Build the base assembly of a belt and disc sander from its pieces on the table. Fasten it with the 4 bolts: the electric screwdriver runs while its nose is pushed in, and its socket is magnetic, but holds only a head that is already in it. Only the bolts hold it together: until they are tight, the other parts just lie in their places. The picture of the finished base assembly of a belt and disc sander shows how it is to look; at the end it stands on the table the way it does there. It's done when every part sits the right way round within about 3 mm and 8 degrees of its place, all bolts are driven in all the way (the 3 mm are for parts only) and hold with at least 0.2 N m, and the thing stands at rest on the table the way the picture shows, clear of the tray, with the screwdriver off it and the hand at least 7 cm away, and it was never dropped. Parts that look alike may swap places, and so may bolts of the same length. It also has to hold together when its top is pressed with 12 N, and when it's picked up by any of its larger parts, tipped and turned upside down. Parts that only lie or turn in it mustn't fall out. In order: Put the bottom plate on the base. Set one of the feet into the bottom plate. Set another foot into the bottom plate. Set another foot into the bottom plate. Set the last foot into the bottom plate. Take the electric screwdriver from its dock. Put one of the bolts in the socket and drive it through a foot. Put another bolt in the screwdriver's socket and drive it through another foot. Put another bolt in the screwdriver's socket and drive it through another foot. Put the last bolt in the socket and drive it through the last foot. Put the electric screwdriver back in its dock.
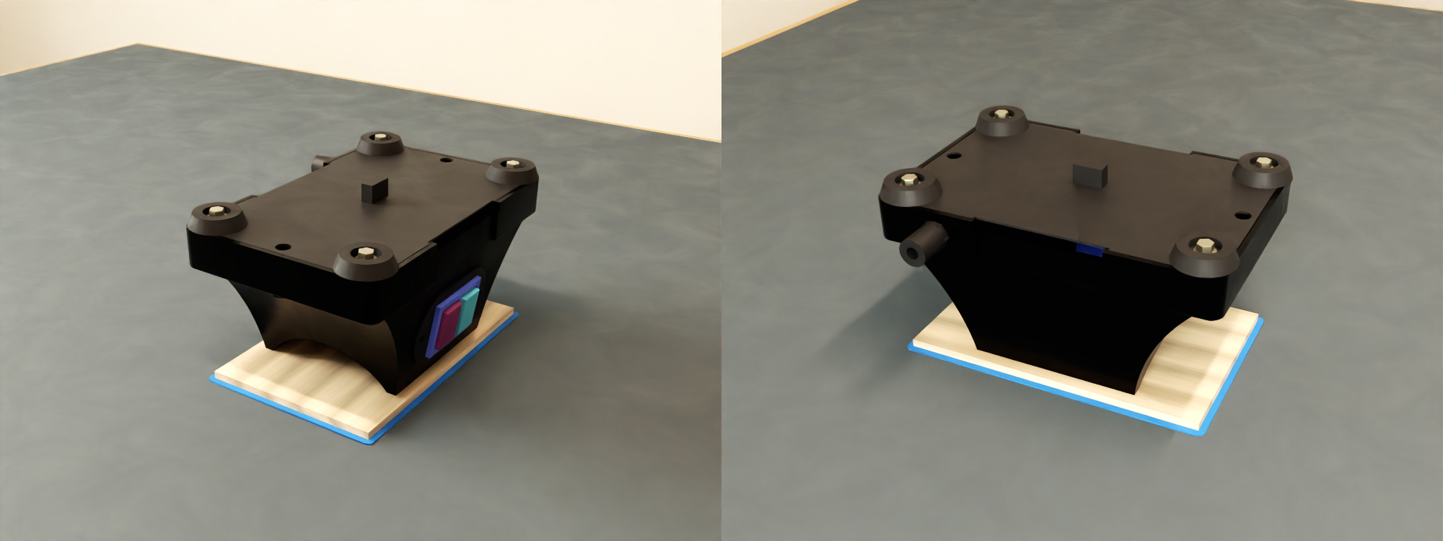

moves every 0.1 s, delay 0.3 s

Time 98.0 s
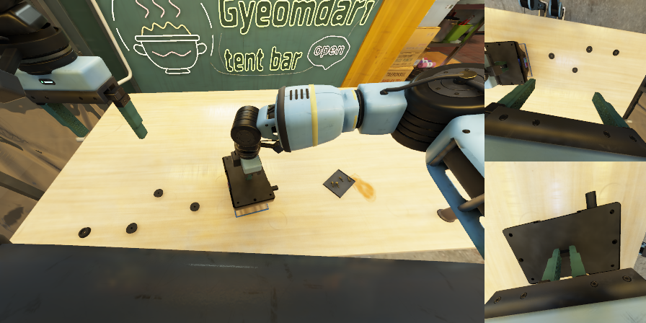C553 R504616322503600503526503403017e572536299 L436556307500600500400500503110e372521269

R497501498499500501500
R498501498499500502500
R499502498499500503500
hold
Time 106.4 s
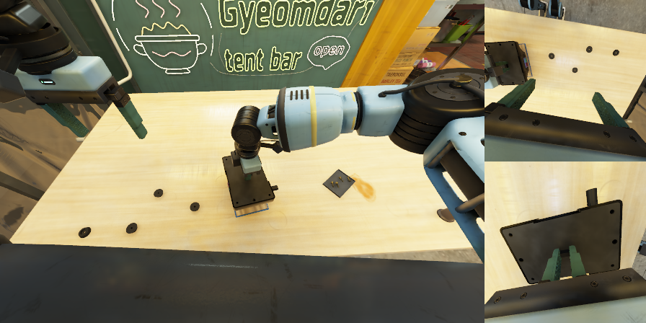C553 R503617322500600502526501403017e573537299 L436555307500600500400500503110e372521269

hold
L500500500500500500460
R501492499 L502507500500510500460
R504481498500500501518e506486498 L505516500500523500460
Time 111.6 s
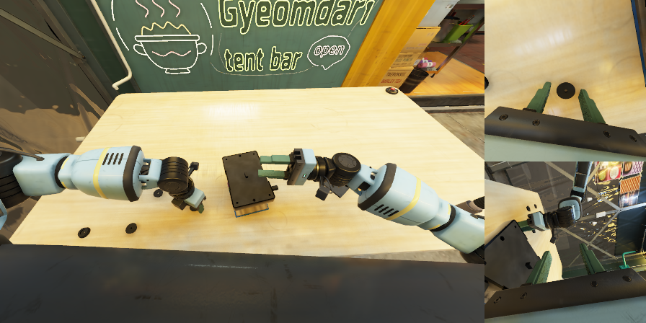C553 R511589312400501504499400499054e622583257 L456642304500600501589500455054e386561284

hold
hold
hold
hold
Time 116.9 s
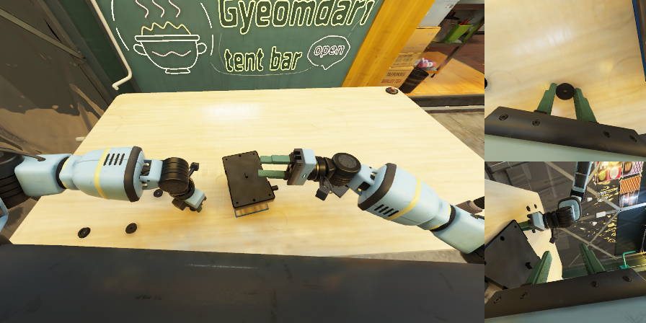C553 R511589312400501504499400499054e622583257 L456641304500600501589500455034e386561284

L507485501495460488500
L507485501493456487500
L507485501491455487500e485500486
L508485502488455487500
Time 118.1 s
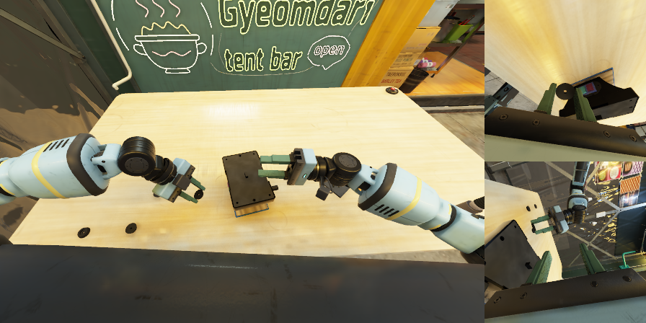C553 R511589312400501504499400499054e622583257 L466619305550587498528486595034e372559270

L513487503469465487500
L512487503468467488500
L512487502466469488500
L512486503465471487500
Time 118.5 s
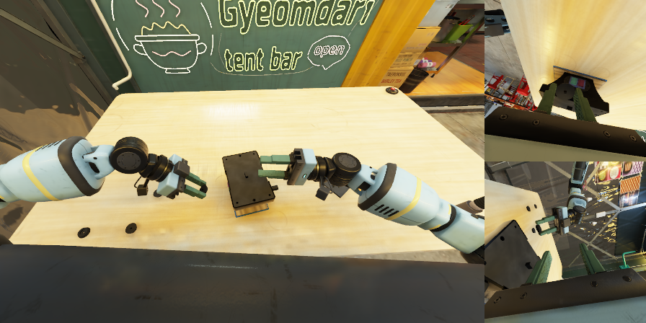C553 R511589312400501504499400499054e622583257 L471614306565576498479520596034e370560268

L512487503463472487500
L513487502461474487500e501504499
L513487502460476487500
L513487503460479488500
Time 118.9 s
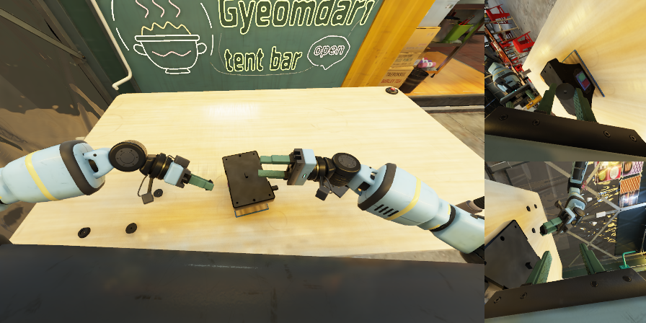C553 R511590312400501504499400499054e622583257 L476608308579561497450567556034e370562266

L513488503459481488500
L513487503457483488500e504508503
L512488502456485488500
L513488503456488488500e507518499
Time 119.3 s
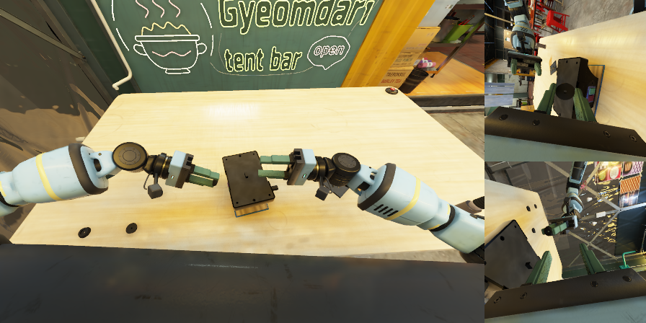C553 R511590312400501504499400499054e622584257 L481602309590543497457590489034e371565266

L513488503456490487500e510529494
L513489502455492488500e513536491
L513489502455494488500e515538490
L514489503462496490500e517532493
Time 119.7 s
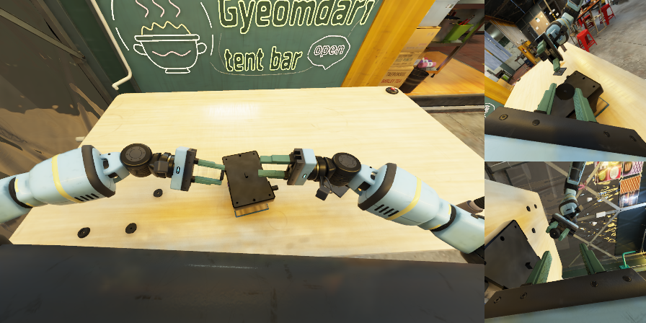C553 R511589312400501504499400499054e622583257 L487597311597523496481567428034e373570267

L516490503473498493500e517525498
L520491502486500496500e517518504
L522494502495500498500
L521495502
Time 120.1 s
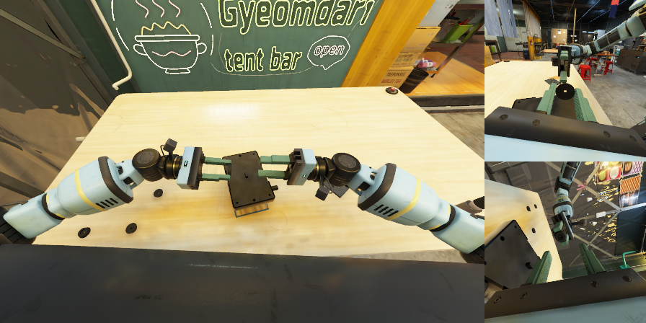C553 R511590312400501504499400499054e622583257 L492593312600504497496512401034e379584264

L517498500
L511500500
hold
L500500500
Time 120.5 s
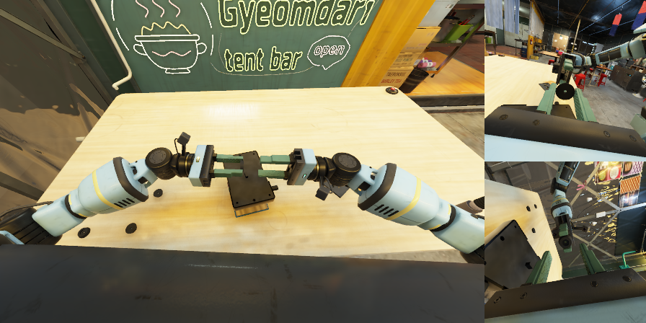C553 R511589312400500504499400499054e622583257 L501589313600499497497500400034e386589267

hold
hold
hold
hold
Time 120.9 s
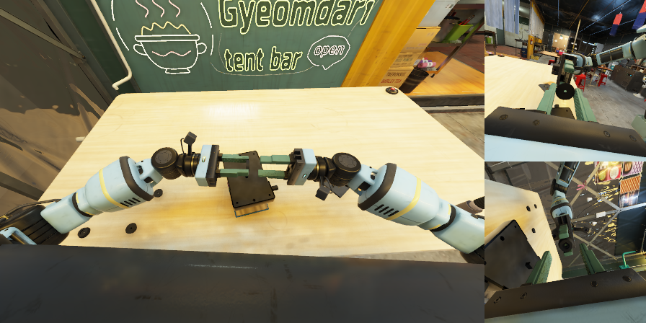C553 R511589312400501504499400499054e622583257 L504589313600499497497500400034e387590268

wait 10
R497500500
R491499501500499500500e492507503
R486499501500498499500e488512504
R485500501
R487500501500499500500e489509504
R491499501
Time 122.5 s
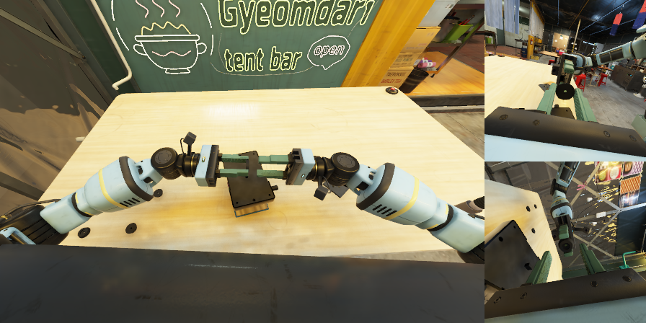C553 R510589312400500503500400499054e621585258 L504589313600499497497500400034e387590268

R494500500
R495500500
R497500500
R499500500
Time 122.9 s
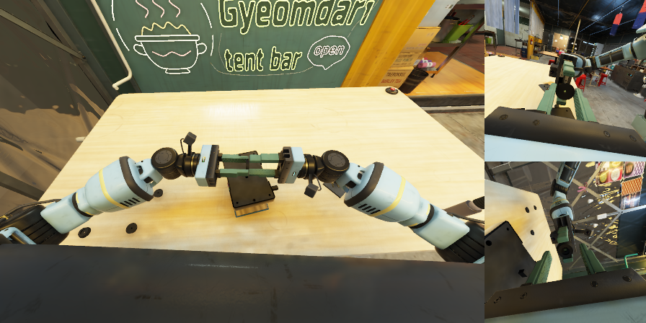C553 R504589313400501501499400499054e616589260 L504590313600499497497500400034e387590268

R500500500500500500476
hold
R500500500
hold
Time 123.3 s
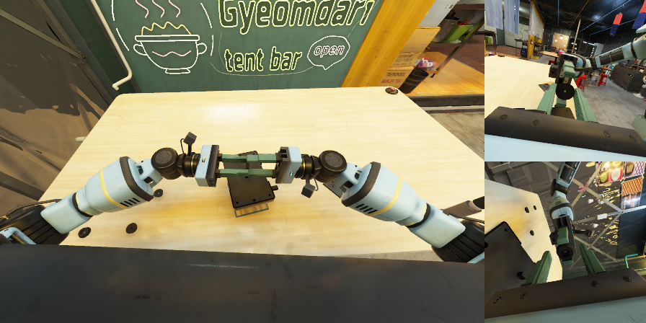C553 R503589313400501501499400499054e615589261 L504590313600499497497500400034e387590268

hold
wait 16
L500500500500500500520
hold
hold
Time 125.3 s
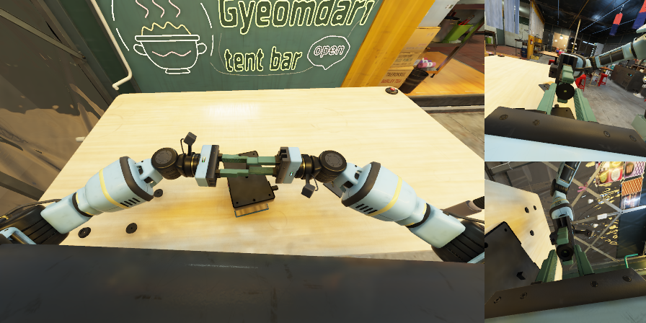C553 R503589313400501501499400499033e615589261 L504590313600499497497500400034e387590268

hold
R501500500 L499500500
R506501499 L490500500
R510502497500500499500 L478501501
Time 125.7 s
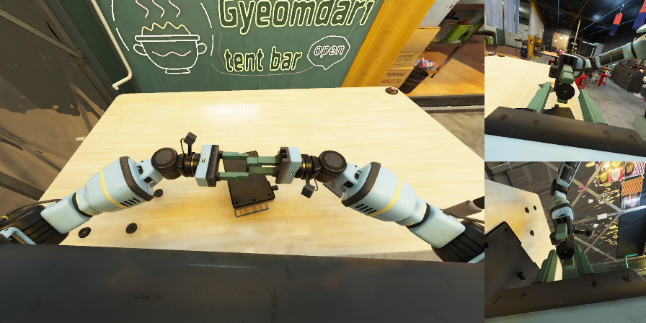C553 R503589313400501501499400499033e615589260 L504590313600499497497500400054e387590268

R505506493500500492500 L466507502502500504500
R497510489499500484500 L458512502504500509500
R493512490499500478500e510464520 L458518503507501516500
R493512492499500474500 L461522503510502522500
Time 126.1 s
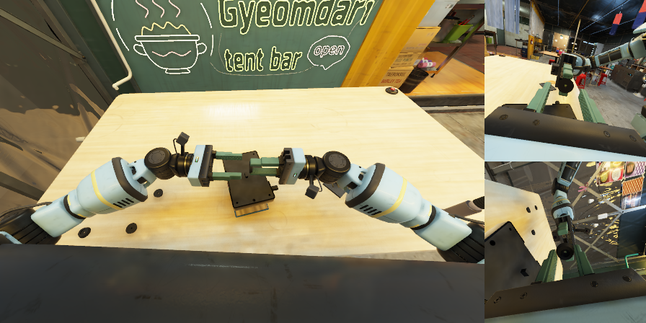C553 R505590312400503502497400499033e617589259 L498590313600500497497500400054e385589266

R494511493499500472500 L462523503512503525500
R495511493499500470500e491449534 L460522503513504527500
R495512492499500469500 L458523503513506528500
R495511493499501468500 L455524504512507529500
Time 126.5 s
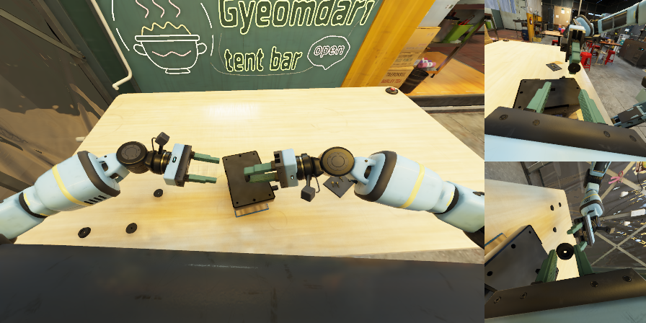C553 R503595308407536501464407500033e621574267 L480598314596527497494511401054e374579261

R496511494499501467500 L454524504511508530500
R496511494499501467500e456465534 L454523504510509530500
R497510493499501468500 L454523503509511530500
R497509492499501468500 L453523503508511530500
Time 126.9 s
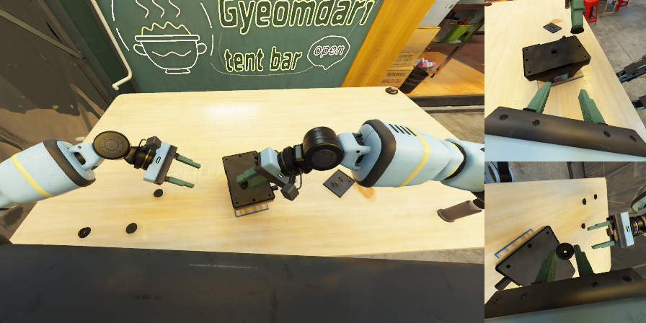C553 R500600304432573501427432501033e614555281 L462608315577564498478524405054e367567260

R497509492499500468500 L453522504507512530500e501490506
R497509493499500469500 L452522504506513530500
R496510493500500477500 L454523504504512528500
R494514492500500489500e469498505 L461523503502510525500
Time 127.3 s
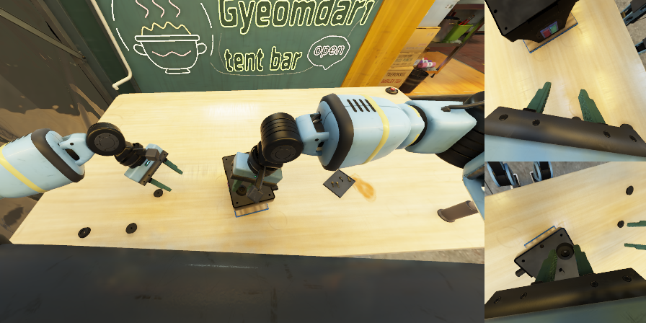C553 R499604301473596501404473503033e593541294 L442618317542591499453520414054e366561261

R494516494 L471522502501508518500
R497516497 L481523501501504508500
R498512499 L488522500
R499505499500500500500 L494519499
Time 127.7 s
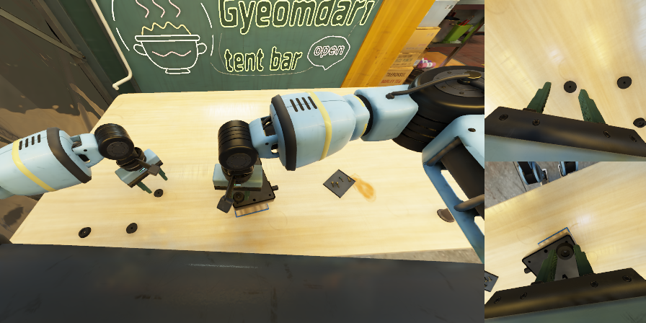C553 R497610298500600500400500503033e573536299 L423628318504600500435503424054e368560264

L499512499
R500500500 L501506499
hold
hold
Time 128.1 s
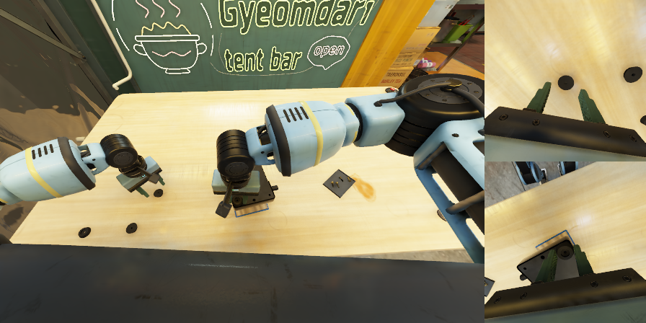C553 R496614298500600500400500504033e571539300 L419637318500600500434500425054e368562263

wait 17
R500501500
R501505499
R501507499
R500506500
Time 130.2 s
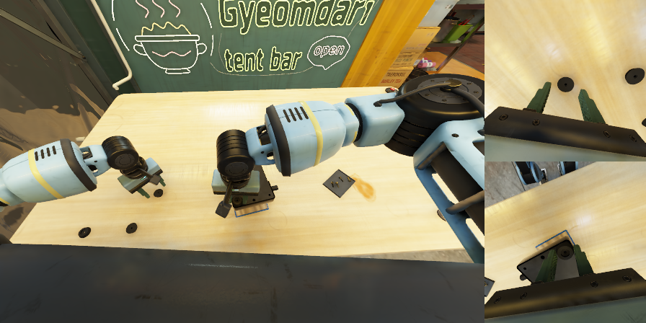C553 R496614298500600500400500504033e571539300 L419637318500600500434501425054e368563263

R499504500
R500503500
R500503500
hold
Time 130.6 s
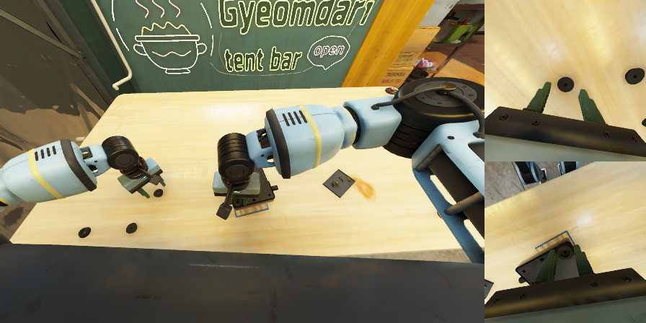C553 R496616298500600500400500504033e571540300 L419637318500600500434501425054e368563263

hold
hold
hold
hold
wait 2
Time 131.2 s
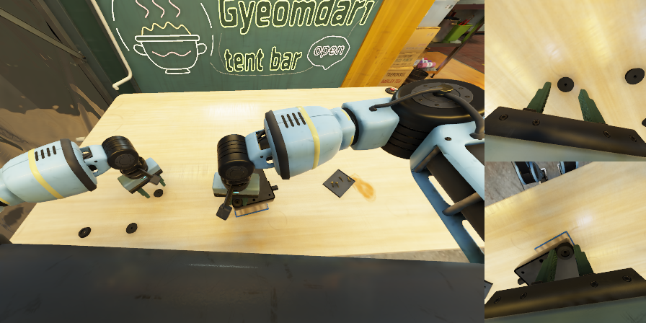C553 R496617298500600500400500504033e570541300 L419637318500600500434501425054e368563263

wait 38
R500502500500500500513
hold
hold
hold
R500500500
R502492501 L501506500
R504482502500500500508 L502514499
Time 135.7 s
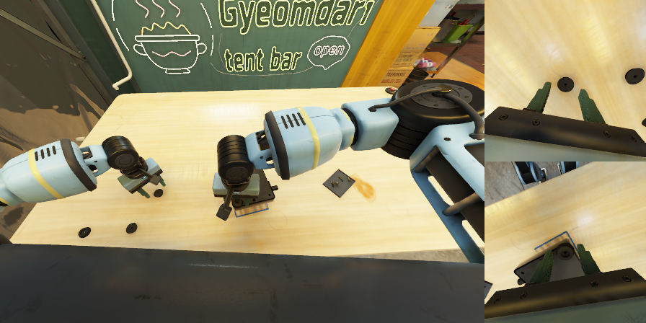C553 R496617298500600500400500504046e570541300 L419637318500600500434501425054e368563263

R507479504500500503500 L502515499
R510483506500500507500 L501510499
R510487508501500516500e542500492 L501505500
R507488508501500525500 L500504500e500499502
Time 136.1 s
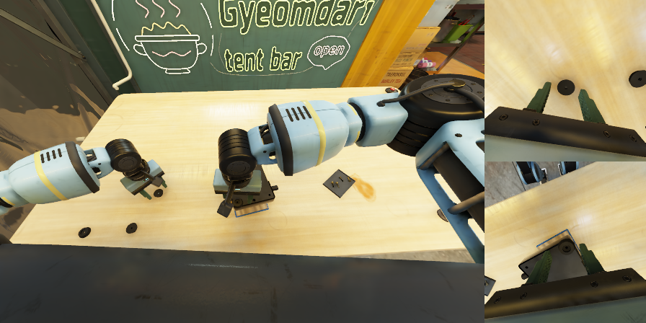C553 R497612298500600500400500504054e572539300 L419641318500600500434500425054e368564263

R505488508501500529500
R505488509501500531500 L500500500500500500477
R505490508501500531500
R506489508501500530500
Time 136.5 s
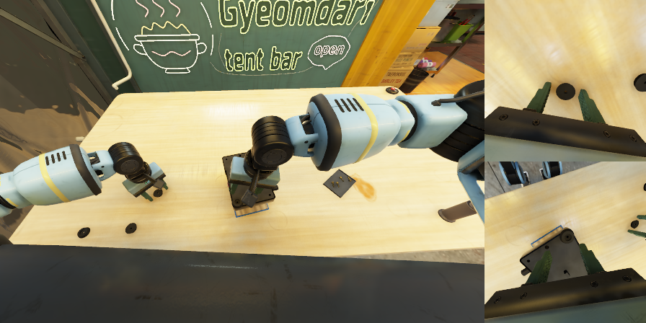C553 R501606301472596501404472503054e589538296 L419642318500600500434501425054e369564263

R506488509501499530500e539527467
R507487509501499531500
R507486509501500531500
R508486508501501531500
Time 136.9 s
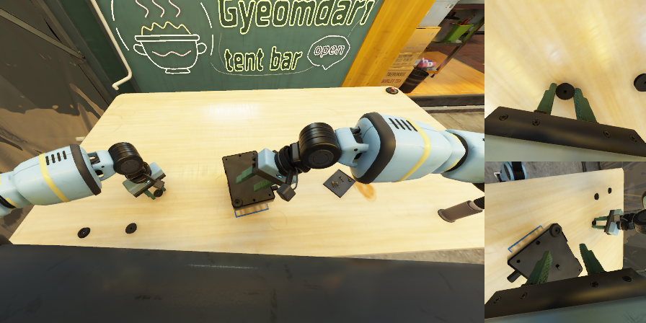C553 R503601305433575502425433502054e612550284 L419643318501600500434501425034e369564264

R509487508501500530500
R510487508501500530500
R509488507500500527500
R507489505500500523500
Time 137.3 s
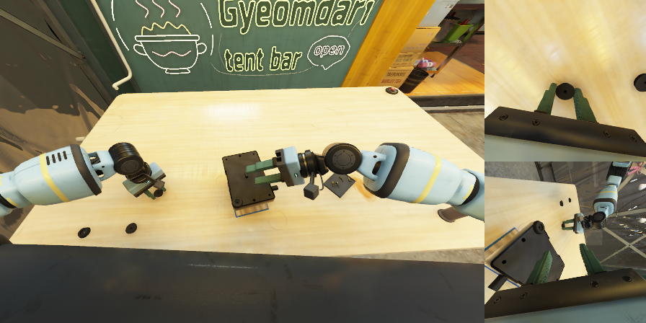C553 R507595309408538504462408501054e623565269 L419643318501600500434501425034e369564264

R504492503501499515500
R501497501
R500499500500500502500
hold
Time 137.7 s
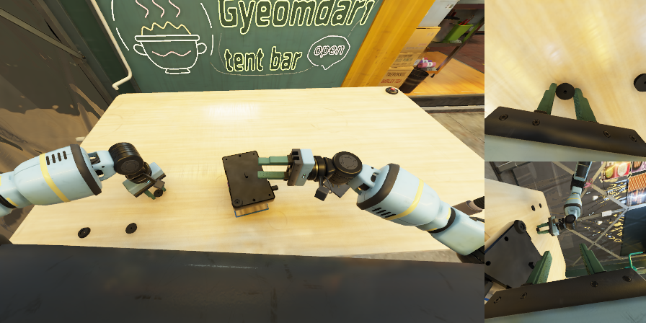C553 R511590311400504504496400500054e622585256 L419643318501600500434500425034e369564264

hold
hold
R499500500
hold
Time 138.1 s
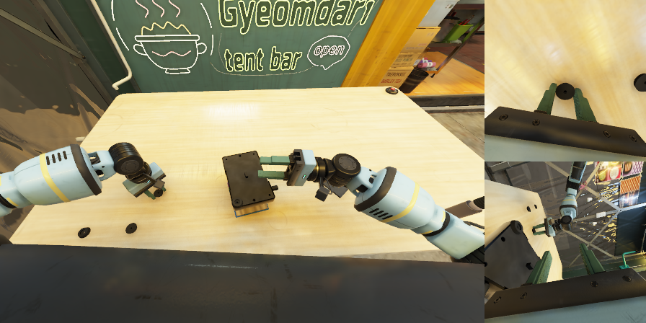C553 R511590311400500504500400499054e620588255 L419643318501600500434500425034e369564264

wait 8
L502496500
L505486499
L512477499500499497500
L527472498499495488500
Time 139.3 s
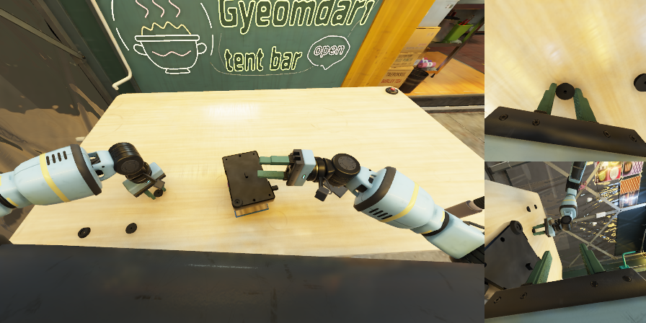C553 R511590311400500503500400499054e620588255 L420642318501600500434500425034e369564264

L540471497498491479500
L546471497496488474500
L548472497494487471500
L550472498493487469500
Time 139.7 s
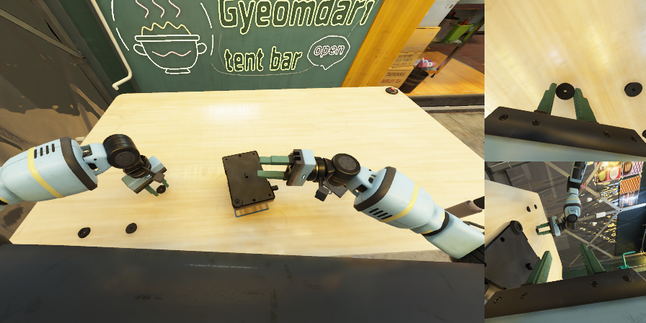C553 R511590311400500503500400499054e620588255 L428633317512599500438508422034e368562264

L551472498492488468500e500505497
L551470497491489468500
L549470497490490469500
L548470496488491469500
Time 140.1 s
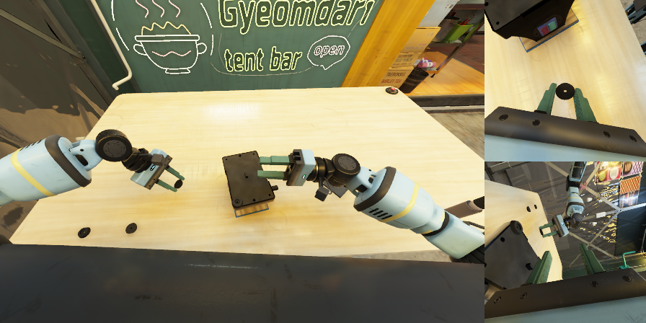C553 R511590311400500503500400499054e620588255 L449620316553585498460522411034e367563261

L546470497487492469500
L546469497487493469500
L545470497486495469500
L543472498486497471500
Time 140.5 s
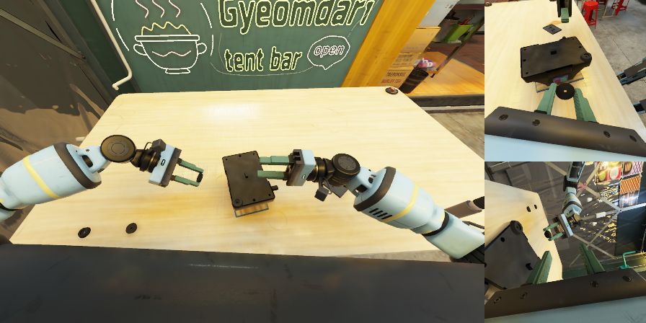C553 R511590312400500503500400499054e620588255 L469607315585553497484520403034e369568261

L538476498489498475500e525533503
L531482498493499484500
L526488498496499492500
L524492498
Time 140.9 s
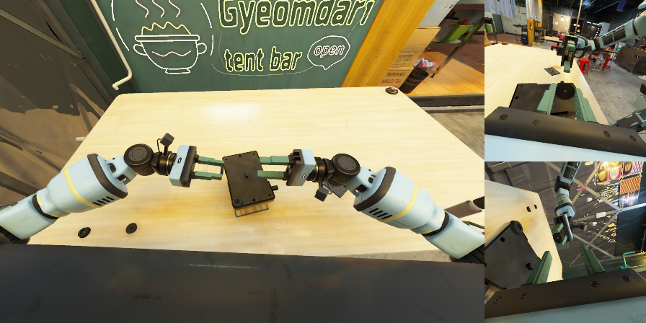C553 R511590312400500503500400499054e620588255 L490594314600507496496503400034e379585262

L523495498500500499500
L519497498
L514499499
L507500499
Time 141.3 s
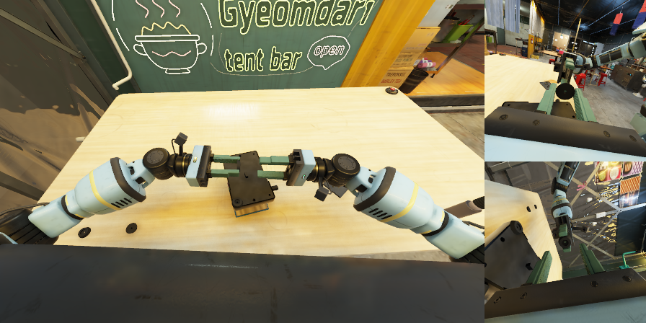C553 R511590312400500503500400499054e620588255 L499590313600500497497500400034e384589265

hold
hold
hold
hold
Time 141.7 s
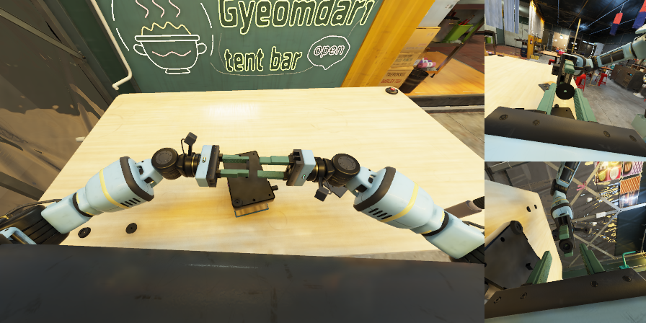C553 R511590312400500503500400499054e620588255 L504590313600500497497500400034e388590268

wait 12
R498500501
R492499501500498499500
R487499502
R485499501500498500500
R487500500
R491500501
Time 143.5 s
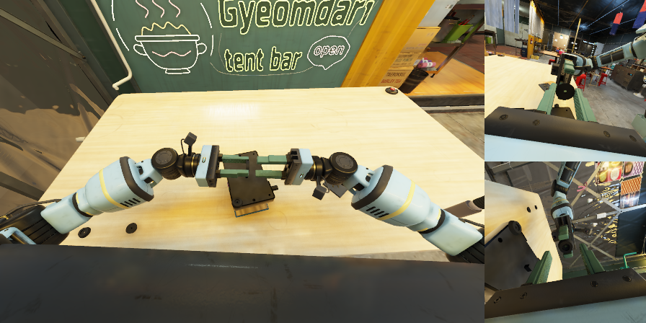C553 R508590312400501502499400499054e618588258 L504590313600500497497500400034e387590268

R494501501e498497506
R496501501
R497500500
hold
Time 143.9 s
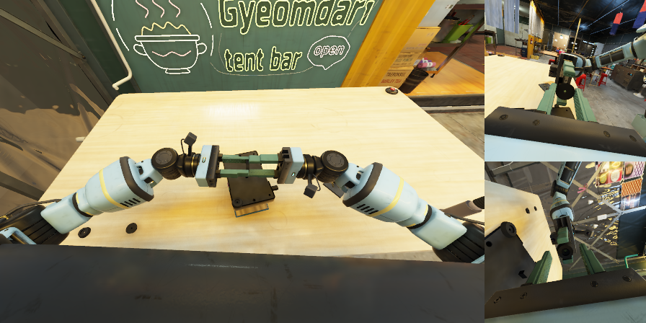C553 R504590312400501501499400499054e616589260 L504590313600500497497500400034e387590268

R500500500
R501500500500500500476
R500500500
hold
